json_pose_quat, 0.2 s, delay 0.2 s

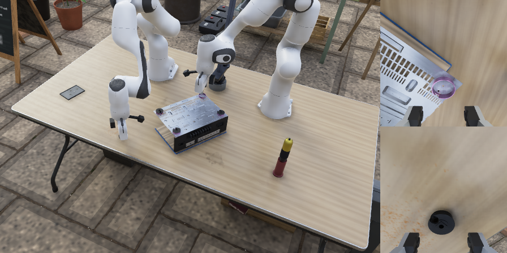R 619 -254 41, 0 -1 -100, 77 64 -1, 56. L 259 8 161, 0 0 -100, -99 -11 0, 48. Camera 1611 505 1215, -68 -28 -68, -42 91 5
{"right": {"position": [0.619, -0.254, 0.041], "rotation": [0.002, 0.426, 0.905, -0.004], "gripper": 0.056}, "left": {"position": [0.259, 0.008, 0.161], "rotation": [0.001, -0.743, 0.669, 0.001], "gripper": 0.048}}

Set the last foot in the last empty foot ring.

{"right": {"position": [0.617, -0.257, 0.026], "rotation": [0.002, 0.364, 0.931, -0.003]}}
